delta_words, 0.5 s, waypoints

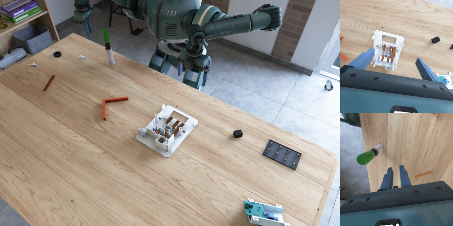R -413 761 1233, 1 100 0, -27 0 -96, 18. L 95 761 878, 0 100 0, 82 0 -57, 110. Base. Camera 1027, 0 75 66, 100 0 0

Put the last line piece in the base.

R right 0 ccw 1 L right 0 B500450500
